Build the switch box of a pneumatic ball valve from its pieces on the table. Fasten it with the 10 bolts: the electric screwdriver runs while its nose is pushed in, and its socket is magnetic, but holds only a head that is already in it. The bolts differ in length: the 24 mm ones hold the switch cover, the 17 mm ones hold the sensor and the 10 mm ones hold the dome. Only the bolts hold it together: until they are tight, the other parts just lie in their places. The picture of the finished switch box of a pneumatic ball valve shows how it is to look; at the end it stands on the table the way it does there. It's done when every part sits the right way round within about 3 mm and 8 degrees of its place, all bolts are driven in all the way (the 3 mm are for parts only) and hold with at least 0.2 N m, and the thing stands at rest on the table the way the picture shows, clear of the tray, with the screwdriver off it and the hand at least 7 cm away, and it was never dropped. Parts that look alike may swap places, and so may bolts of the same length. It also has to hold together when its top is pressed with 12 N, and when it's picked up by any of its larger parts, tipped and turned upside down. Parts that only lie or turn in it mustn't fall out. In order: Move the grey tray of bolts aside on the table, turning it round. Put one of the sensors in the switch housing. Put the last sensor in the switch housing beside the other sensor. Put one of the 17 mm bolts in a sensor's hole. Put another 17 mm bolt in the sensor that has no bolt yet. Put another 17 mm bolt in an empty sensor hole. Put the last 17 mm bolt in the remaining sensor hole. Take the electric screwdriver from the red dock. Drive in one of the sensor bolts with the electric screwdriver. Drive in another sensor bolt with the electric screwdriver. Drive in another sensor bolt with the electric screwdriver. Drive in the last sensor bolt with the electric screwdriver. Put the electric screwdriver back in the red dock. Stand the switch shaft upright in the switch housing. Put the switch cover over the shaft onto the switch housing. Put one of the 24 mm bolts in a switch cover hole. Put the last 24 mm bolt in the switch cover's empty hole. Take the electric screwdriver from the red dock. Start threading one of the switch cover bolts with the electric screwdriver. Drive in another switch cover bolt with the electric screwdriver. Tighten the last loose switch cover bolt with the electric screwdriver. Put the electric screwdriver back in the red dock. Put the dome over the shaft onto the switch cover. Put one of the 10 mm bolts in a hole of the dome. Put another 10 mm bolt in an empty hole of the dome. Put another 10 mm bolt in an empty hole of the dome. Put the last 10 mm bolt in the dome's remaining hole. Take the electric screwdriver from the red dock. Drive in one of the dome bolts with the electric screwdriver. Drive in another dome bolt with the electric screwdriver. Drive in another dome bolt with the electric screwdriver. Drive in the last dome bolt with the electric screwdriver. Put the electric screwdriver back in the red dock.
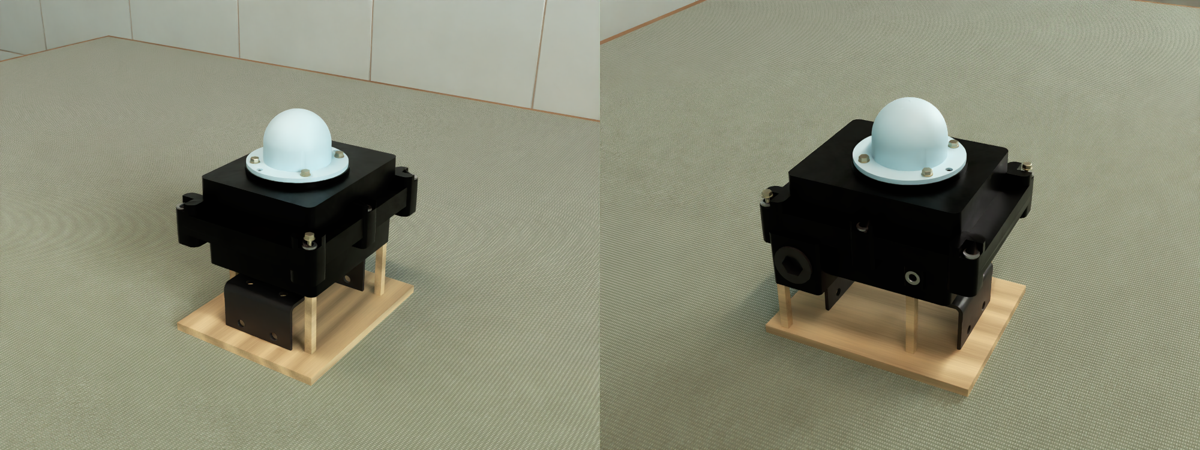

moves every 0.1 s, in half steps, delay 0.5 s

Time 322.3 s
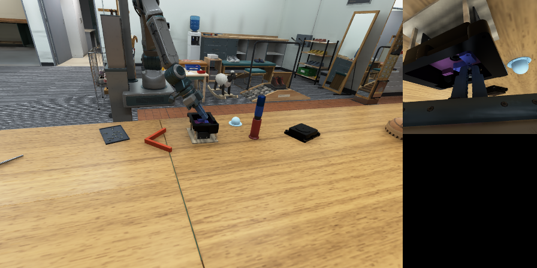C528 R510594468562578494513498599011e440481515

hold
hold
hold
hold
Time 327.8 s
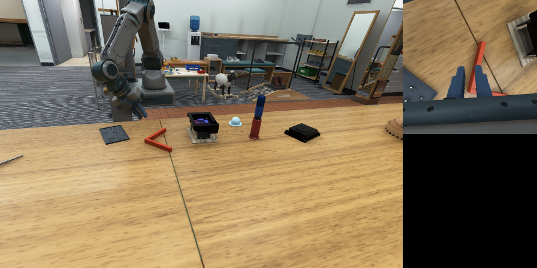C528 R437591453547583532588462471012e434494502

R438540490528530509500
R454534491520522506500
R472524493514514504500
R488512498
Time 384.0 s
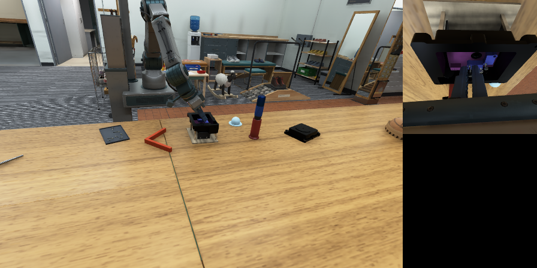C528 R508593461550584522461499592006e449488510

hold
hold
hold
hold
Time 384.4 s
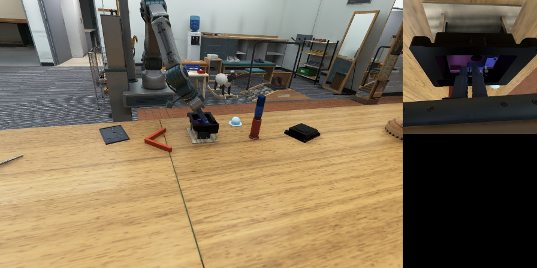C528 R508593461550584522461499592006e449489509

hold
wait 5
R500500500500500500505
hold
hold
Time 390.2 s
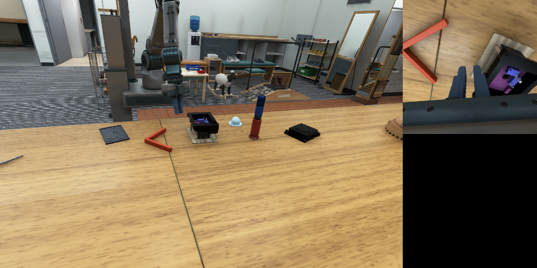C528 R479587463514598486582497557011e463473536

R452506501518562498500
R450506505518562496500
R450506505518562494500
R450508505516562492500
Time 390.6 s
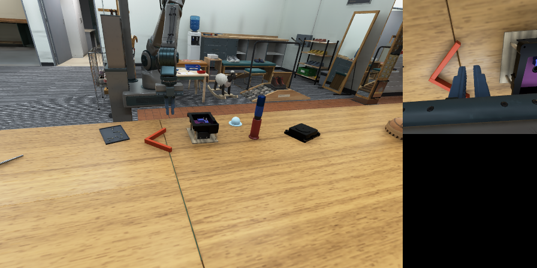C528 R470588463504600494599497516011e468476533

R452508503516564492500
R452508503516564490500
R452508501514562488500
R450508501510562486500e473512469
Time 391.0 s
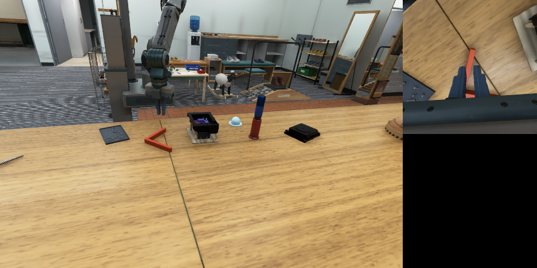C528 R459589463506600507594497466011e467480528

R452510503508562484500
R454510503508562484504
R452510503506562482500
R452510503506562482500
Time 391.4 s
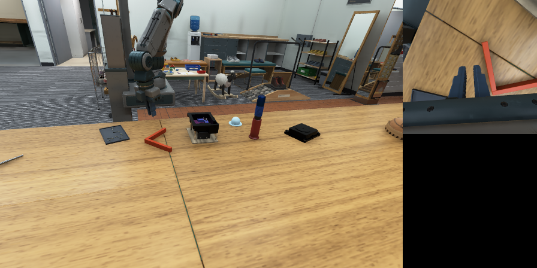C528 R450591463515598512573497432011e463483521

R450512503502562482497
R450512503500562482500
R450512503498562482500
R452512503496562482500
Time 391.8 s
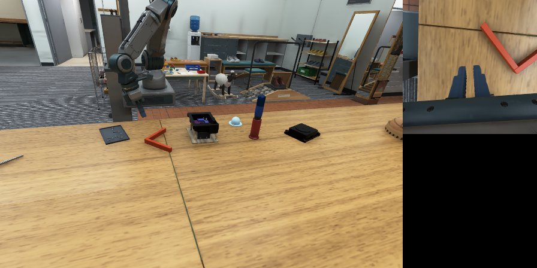C528 R438593463533594507532496405015e456484516

R452514503496564482500
R452514503494564484500
R450516505490562486500
R452518505488562486500
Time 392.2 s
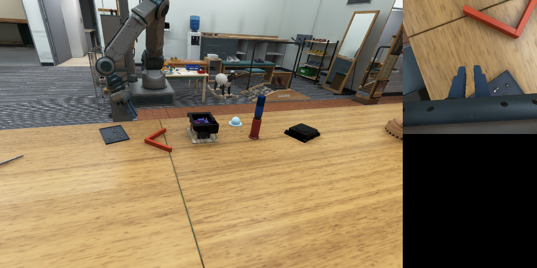C528 R428596463544589491488496401012e446484513

R452522505488562486500
R454526503488562488500e478516483
R456528503486556492500
R462526501488550494500
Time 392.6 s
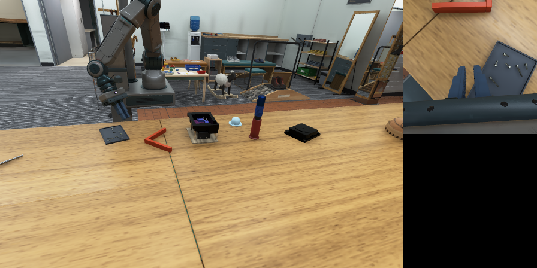C528 R419598464546584470450497413012e438483512

R470518501490536494500
R482510500494522496500
R492504500498512498500
hold
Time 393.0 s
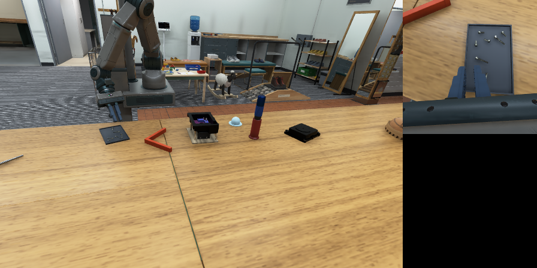C528 R409603465535576445418497443012e433486509

hold
hold
hold
hold
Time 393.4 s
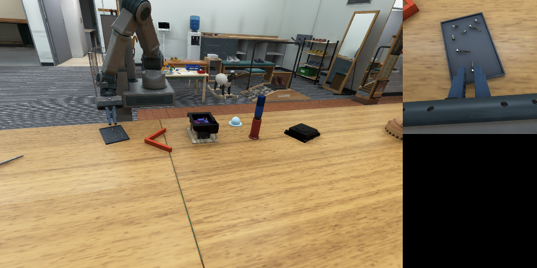C528 R403606466523572434407497464012e431489506

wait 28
R500502498
R500504496
R500506494
R500506492
R500508492498498502500
R500508492
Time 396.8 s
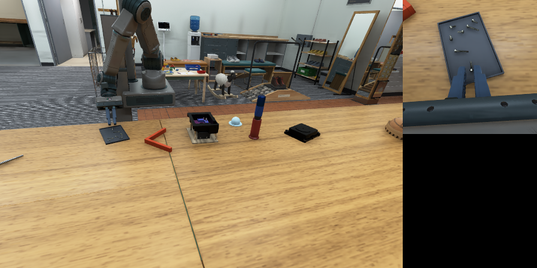C528 R403607466523572434407497464012e432489506

R502506494
R502506494
R502506494
R500506496
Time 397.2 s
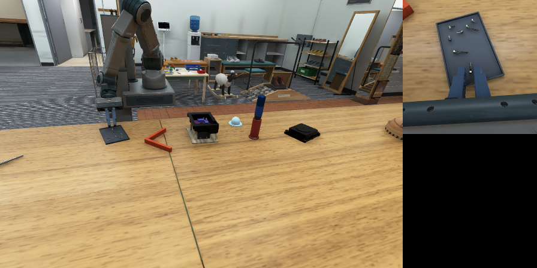C528 R403608464523571434407497464012e432490505

R500504496
R500500500
hold
hold
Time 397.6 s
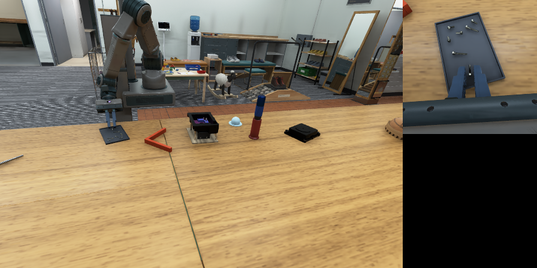C528 R404609463523571434407496463012e432492504

hold
hold
hold
hold
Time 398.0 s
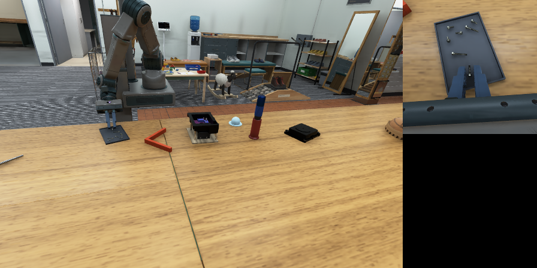C528 R404609463523571434407496463012e432492504

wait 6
R500500498500500500495
hold
hold
R500500500500500500497
hold
hold
hold
hold
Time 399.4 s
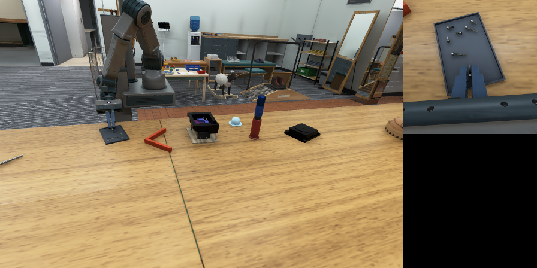C528 R404609463523571434407496463007e432492504

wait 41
R500496504
R500490506
R502482508500494500500
R506474510498486502500
R516462510496474506500
R528454509492462510500
R538452505488448514500
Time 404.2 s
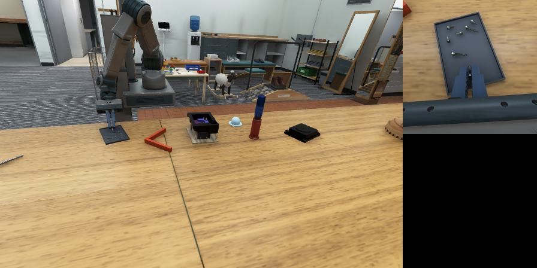C528 R404608463523571434407496463006e432491504

R544456501486438516500
R548460499484434516500
R548464499482434514500
R548470499480436512500
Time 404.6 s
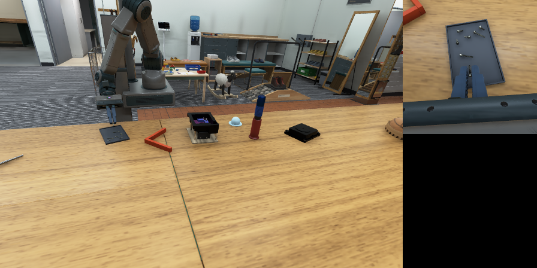C528 R407601465531570436415492449006e432486509

R546474499478436511500
R548478501476436509500
R548478501474436509500
R548482499472438507500
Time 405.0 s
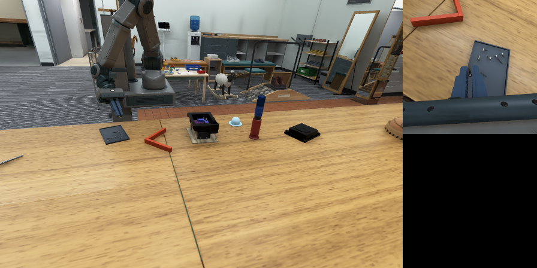C528 R417592465553568448452474416006e433482513

R548484499470438505500
R546486501470438505500
R546486501468440503500
R548486499466440503500
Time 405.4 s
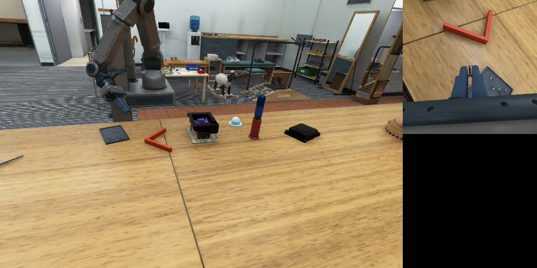C528 R426588465566565462489459410006e434482513

R548486499466440501500
R548488499466440499500
R548488501466442497500
R546490499464442497500
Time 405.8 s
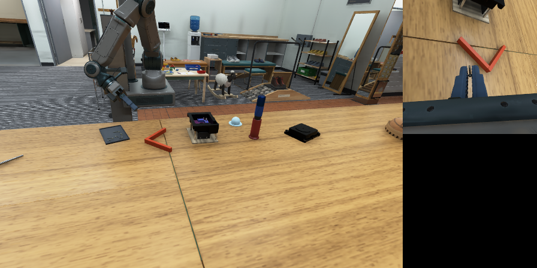C528 R436585465576561480528440425006e435483512

R548492499462442495500
R548494501462442493500
R546494501462444493500
R546494501462444493500
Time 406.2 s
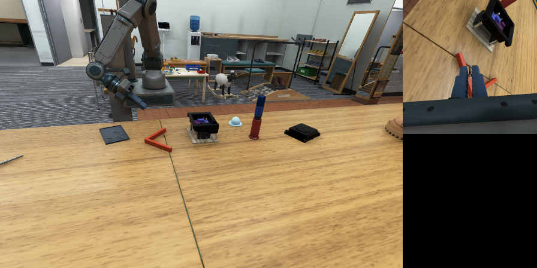C528 R446582465581559499553426459006e437485511

R546496501462444491500
R546498501464446489500
R546496503464448489500
R546496503464448489500
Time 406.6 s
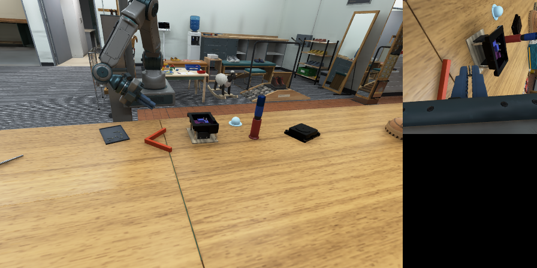C528 R456581466580558519557418509006e440486510

R546498501464448489500
R546502499464448487500
R546502499464448485500
R544502499464448485500e526510497
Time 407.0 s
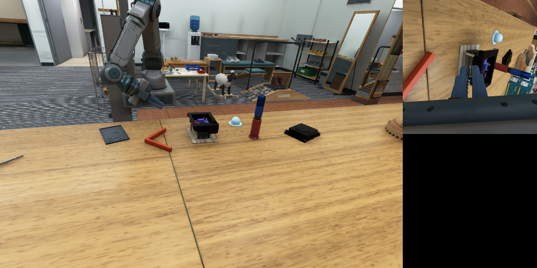C528 R465580466574559533540423549006e443487509

R546502499464448485500
R546502501464448485500
R546502501464446483500
R546506501464446483500
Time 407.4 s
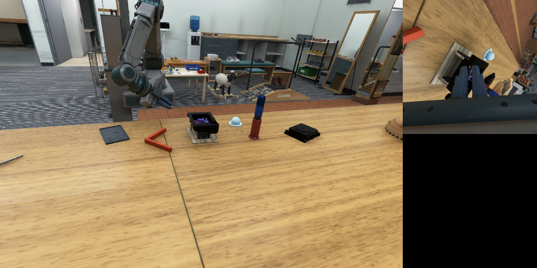C528 R474581466565562544509436577006e446489508

R548510501464446483500
R548512499464446483500
R548516499464446483500
R544518499466448483500
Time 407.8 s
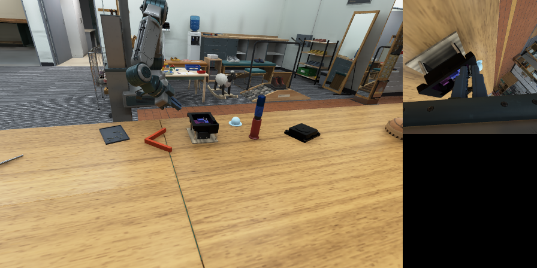C528 R482581466556567550476456586006e451490508

R540516501470456485500
R528512501480468490500
R518508502488480494500
R508504500494490498500
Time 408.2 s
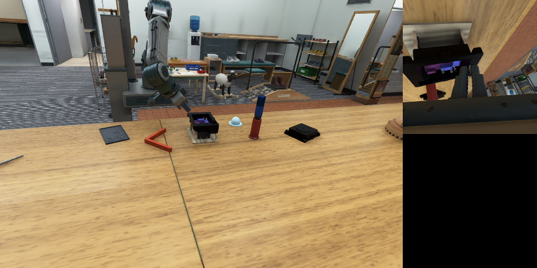C528 R493585465543574551436485575006e456492508

hold
hold
hold
hold
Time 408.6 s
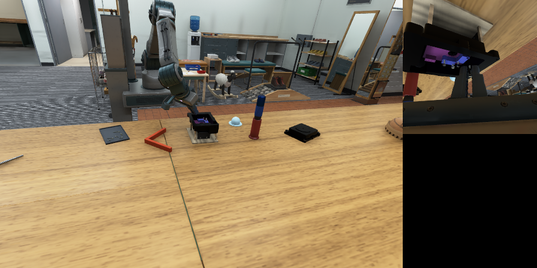C528 R498587465538578550421498562006e459493508

hold
hold
hold
hold
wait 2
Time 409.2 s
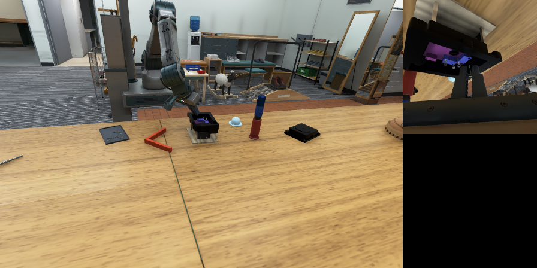C528 R498587465537578550420499561006e459493509

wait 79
R500502502
R502502504
R504504504
R504506506500500502500
R504508506502500502500
R506508506502500502500
R504510504
R504510504
R502510504
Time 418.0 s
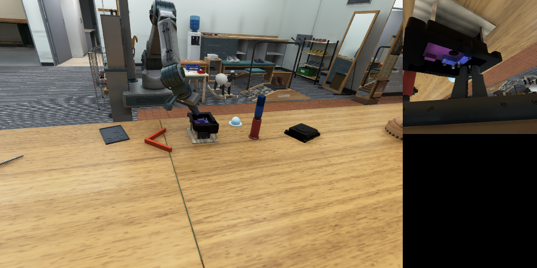C528 R499588466537579550420499561006e459493509

R502510502
R500510500
R500508500
R500506500
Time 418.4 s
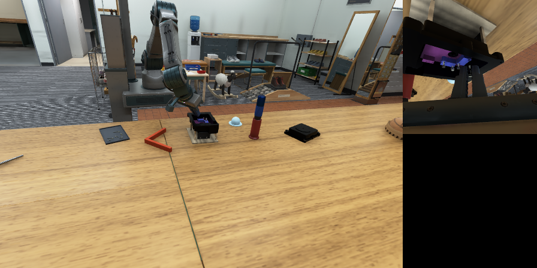C528 R500590467536578551420497561006e460494508

R500506502
R500506502
R500506500
R500506500
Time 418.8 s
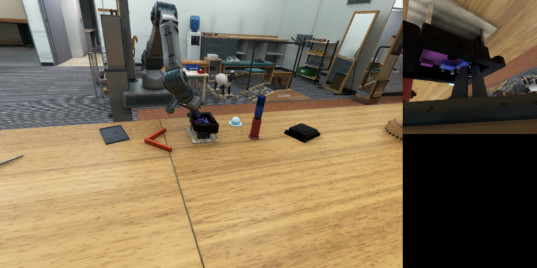C528 R500592467536578551420497561006e460495508

hold
hold
R500500500
hold
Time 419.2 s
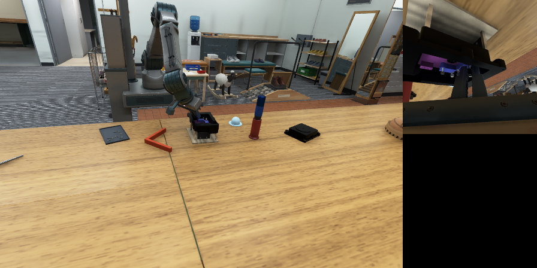C528 R500593467536578550420497561006e461495508

hold
hold
hold
hold
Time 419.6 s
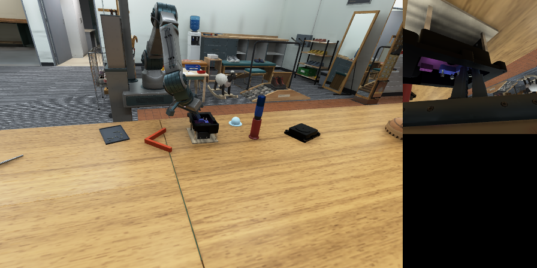C528 R500594467536578551420497561006e461495507

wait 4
R500500500500500500505
hold
hold
hold
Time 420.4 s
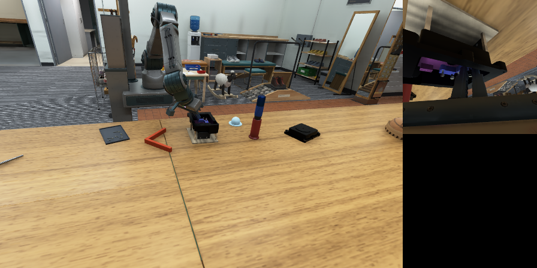C528 R500594467536578551420497561006e461495507

hold
hold
hold
hold
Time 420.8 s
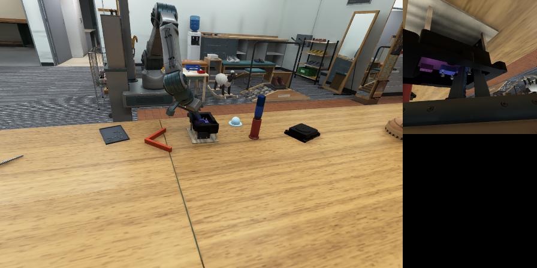C528 R500594467536578551420497561011e461495507

hold
hold
hold
hold
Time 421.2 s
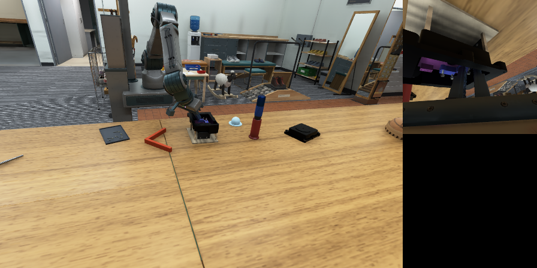C528 R500594467536578551420497561011e461496507

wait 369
R498498500
R498496500
R498490498
R498484498
R498478498
R498472498
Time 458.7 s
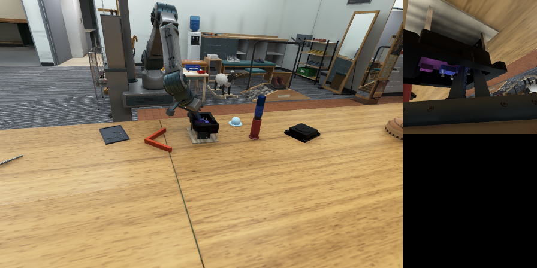C528 R500594467536578551420497561011e461495507

R498466496
R498466498
R500472500
R500480500
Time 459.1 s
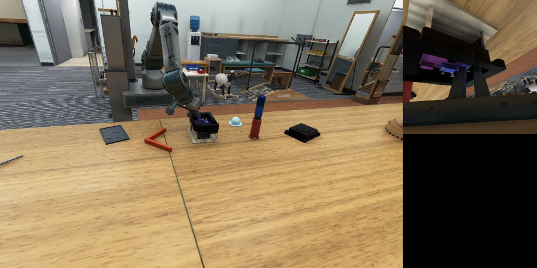C528 R500591467536578551420497561011e460494508

R500488500
hold
hold
R500500500
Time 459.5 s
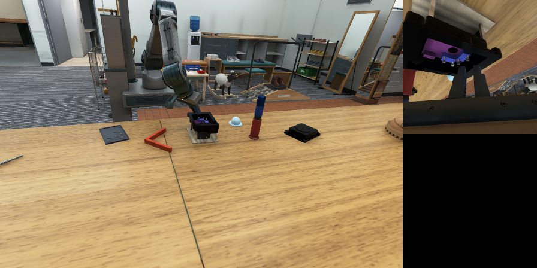C528 R499584467536579550420497561011e459491510

hold
hold
hold
hold
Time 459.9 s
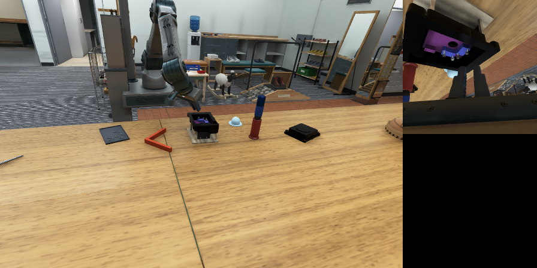C528 R499583466536578551420497561011e459491510

B506500500
B518500499
R502500500 B535500499
B548500499
B557500499
R500500500 B559500498
B555500498
B545500498
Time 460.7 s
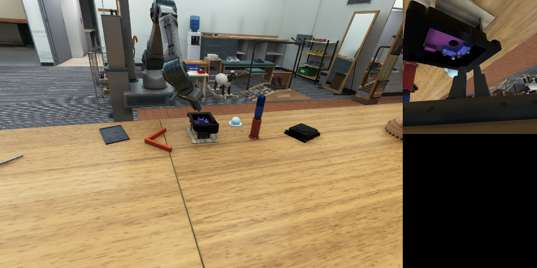C528 R503583467536578550421497561011e465491512

R496500498 B530500498
B514500499
R496500500
R500498502
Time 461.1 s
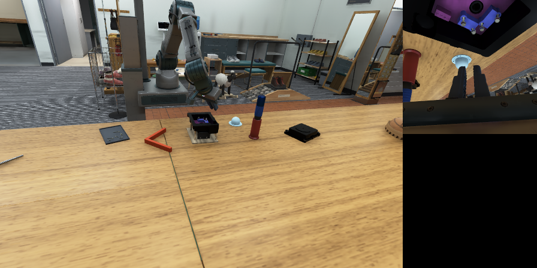C528 R524583474536579550421497561011e487491519

hold
hold
hold
hold
